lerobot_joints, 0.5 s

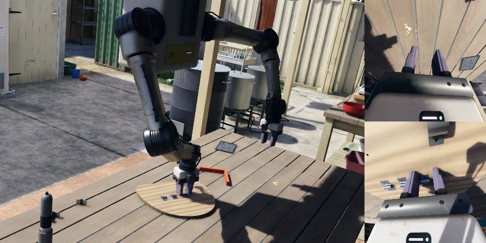R joints 30 9 -110 87 27 -69 -49, 174 27 25, 1 0 -100, 48 88 0, 33. L joints 83 68 -139 103 -111 38 -53, 349 452 189, 0 0 -100, -98 18 0, 36. Torso joints 569. Base. Camera 884 -1315 801, -47 83 -30, 84 53 13
{"right_j1.pos": 30.5, "right_j2.pos": 9.1, "right_j3.pos": -110.5, "right_j4.pos": 86.7, "right_j5.pos": 27.1, "right_j6.pos": -69.3, "right_j7.pos": -48.9, "right_grip.pos": 35, "left_j1.pos": 83.4, "left_j2.pos": 67.7, "left_j3.pos": -138.9, "left_j4.pos": 103.1, "left_j5.pos": -111.4, "left_j6.pos": 38.0, "left_j7.pos": -53.4, "left_grip.pos": 38, "t1.pos": 569.0, "forward.pos": 0.0, "left.pos": 0.0, "turn_left.pos": 0.0}

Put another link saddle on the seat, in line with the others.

{"right_j1.pos": 30.5, "right_j2.pos": 9.2, "right_j3.pos": -110.5, "right_j4.pos": 86.8, "right_j5.pos": 27.0, "right_j6.pos": -69.4, "right_j7.pos": -48.8, "right_grip.pos": 30, "left_j1.pos": 83.4, "left_j2.pos": 67.7, "left_j3.pos": -138.9, "left_j4.pos": 103.1, "left_j5.pos": -111.4, "left_j6.pos": 38.0, "left_j7.pos": -53.5, "left_grip.pos": 38, "t1.pos": 568.9, "forward.pos": 0.0, "left.pos": 0.0, "turn_left.pos": 0.0}
